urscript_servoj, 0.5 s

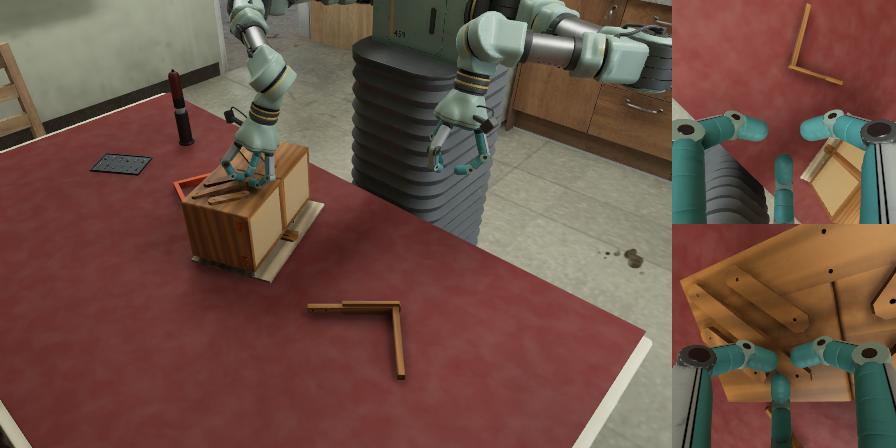R joints 95 9 -110 76 -125 87 70, 621 -49 180, 30 -13 -95, -86 40 -33, 17, tips 0 -15 129, 16 6 131, -16 5 131. L joints 98 70 -89 127 -130 103 25, 448 332 290, 32 -1 -95, 95 -1 32, 34, tips 0 25 133, 22 -12 132, -22 -13 133. Torso joints 398. Base. Camera 1219 777 835, -58 -54 -61, -68 73 -1
servoj([1.6631, 0.1580, -1.9270, 1.3258, -2.1814, 1.5133, 1.2261]) # right
rq_move(225) # right
set_thumb([0.000, -0.015, 0.129]) # right
set_index([0.016, 0.006, 0.131]) # right
set_middle([-0.016, 0.005, 0.131]) # right
servoj([1.7170, 1.2153, -1.5464, 2.2146, -2.2710, 1.7943, 0.4330]) # left
rq_move(194) # left
set_thumb([0.000, 0.025, 0.133]) # left
set_index([0.022, -0.012, 0.132]) # left
set_middle([-0.022, -0.013, 0.133]) # left
set_torso([0.398])
set_base([0.000, 0.000, 0.0000])

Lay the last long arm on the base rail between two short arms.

servoj([1.6421, 0.1553, -1.9316, 1.3230, -2.1953, 1.4985, 1.2405]) # right
rq_move(252) # right
set_thumb([0.000, -0.015, 0.130]) # right
set_index([0.010, 0.006, 0.128]) # right
set_middle([-0.009, 0.005, 0.127]) # right
servoj([1.7168, 1.2146, -1.5466, 2.2135, -2.2710, 1.7941, 0.4327]) # left
rq_move(193) # left
set_base([0.000, 0.000, -0.0002])
